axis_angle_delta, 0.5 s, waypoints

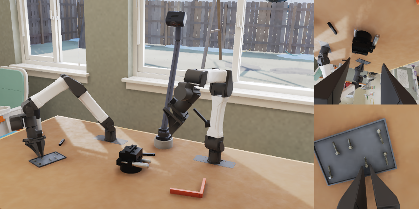R 424 -465 18, 11 26 -96, 92 -38 0, 13. L 302 177 225, 8 -61 -79, 99 13 0, 64. Camera 1555 667 728, -87 -40 -28, -42 91 2

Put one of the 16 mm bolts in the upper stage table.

right position: 0.1 0.0 -0.2; rotation: -0.58 -0.76 0.28 0.1; gripper: 0.6
left position: 0.0 0.0 0.0; rotation: 0.44 -0.73 -0.52 0.1
